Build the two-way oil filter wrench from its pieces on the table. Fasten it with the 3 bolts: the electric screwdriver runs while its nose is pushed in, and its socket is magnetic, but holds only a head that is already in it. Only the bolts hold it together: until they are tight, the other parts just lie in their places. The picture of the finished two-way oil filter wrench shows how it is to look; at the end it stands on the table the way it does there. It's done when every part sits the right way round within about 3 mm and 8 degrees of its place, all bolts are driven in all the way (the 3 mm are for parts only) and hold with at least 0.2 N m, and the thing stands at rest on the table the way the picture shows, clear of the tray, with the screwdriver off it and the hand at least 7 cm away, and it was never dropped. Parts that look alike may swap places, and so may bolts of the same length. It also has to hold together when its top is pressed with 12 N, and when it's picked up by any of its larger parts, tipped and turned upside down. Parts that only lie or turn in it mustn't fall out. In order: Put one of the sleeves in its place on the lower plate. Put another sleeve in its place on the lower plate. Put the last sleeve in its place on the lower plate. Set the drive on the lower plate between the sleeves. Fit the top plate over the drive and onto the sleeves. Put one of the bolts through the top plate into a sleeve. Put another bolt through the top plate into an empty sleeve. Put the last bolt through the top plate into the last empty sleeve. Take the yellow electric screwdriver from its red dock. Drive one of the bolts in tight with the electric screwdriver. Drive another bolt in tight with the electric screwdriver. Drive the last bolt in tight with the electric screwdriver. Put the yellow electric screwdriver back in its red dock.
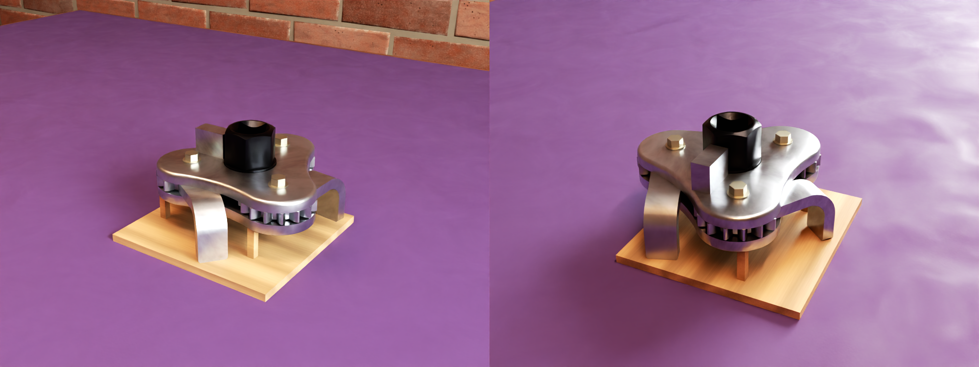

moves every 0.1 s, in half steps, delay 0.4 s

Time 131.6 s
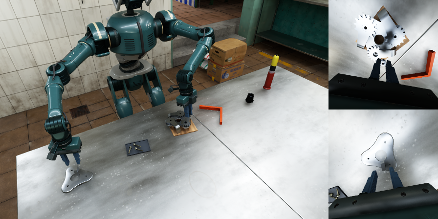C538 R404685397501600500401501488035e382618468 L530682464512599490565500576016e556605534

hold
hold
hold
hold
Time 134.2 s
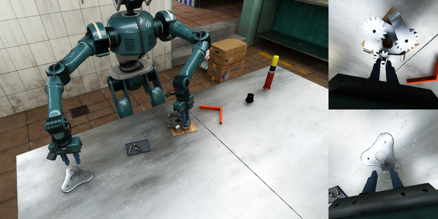C538 R404685397501600500401501488035e382618468 L528686462512599489565500576016e553608532

hold
L498502503
L496504502
L498504503502500501500
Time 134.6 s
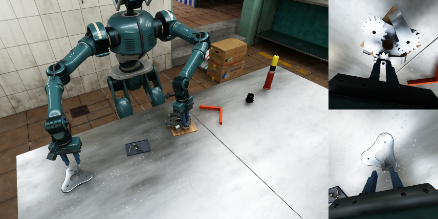C538 R404685397501600500401501488035e382618468 L528687462513598488565500576016e553609532

L497504505505500503500
L497502505508500510500
L498502503514500516500
L498502503515500517500
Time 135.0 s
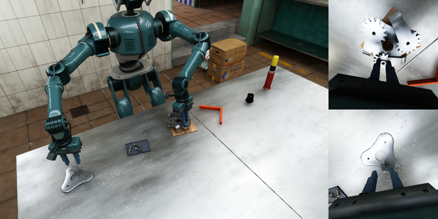C538 R404685397501600500401501488035e382618468 L528688462513598488565500576016e553609532

L499502502516502515500
L499502502
L499502502504500505500
hold
